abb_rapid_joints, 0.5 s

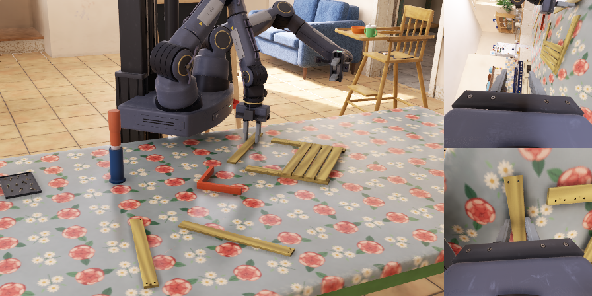R joints -71 71 -47 128 76 30 58, 297 -47 779, 0 -1 -100, 100 -3 0, 30. L joints 50 61 38 72 31 86 -30, 522 226 981, 0 -100 0, -1 0 -100, 46. Torso joints 511. Base. Camera 802 -1833 1446, -30 88 -36, 94 33 2
T_ROB_R: MoveAbsJ [-71.0,70.5,-47.4,127.8,76.4,30.3,57.8], vmax, fine, tool0;
T_ROB_R: g_MoveTo 30.0;
T_ROB_L: MoveAbsJ [49.6,60.6,37.9,71.5,30.9,86.0,-30.1], vmax, fine, tool0;
T_ROB_L: g_MoveTo 45.9;
Set_torso [510.7];
Set_base [0.0,0.0,0.0];

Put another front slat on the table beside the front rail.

T_ROB_R: MoveAbsJ [-70.4,71.4,-46.7,127.5,78.4,30.1,56.3], vmax, fine, tool0;
T_ROB_R: g_MoveTo 20.9;
T_ROB_L: MoveAbsJ [49.5,60.6,37.9,71.5,30.9,86.0,-30.1], vmax, fine, tool0;
